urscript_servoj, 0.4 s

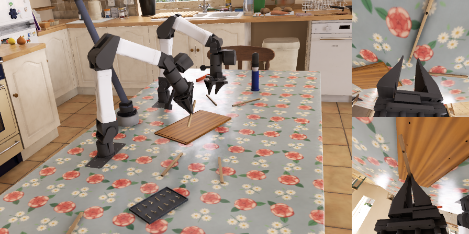R joints 52 3 112 36 93 -41, 319 -34 848, 34 34 -88, -94 4 -35, 5. L joints 0 5 114 62 82 -54, 319 312 816, 0 -14 -99, 80 59 -8, 33. Camera 767 -1321 1389, -34 86 -38, 94 34 -7
servoj([0.9001, 0.0565, 1.9633, 0.6201, 1.6244, -0.7131]) # right
rq_move(239) # right
servoj([-0.0015, 0.0841, 1.9866, 1.0744, 1.4353, -0.9362]) # left
rq_move(141) # left

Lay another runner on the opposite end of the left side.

servoj([0.8601, 0.0568, 1.8674, 0.7907, 1.6172, -0.4681]) # right
rq_move(250) # right
servoj([-0.0754, -0.0286, 2.1244, 1.0384, 1.5651, -1.0672]) # left
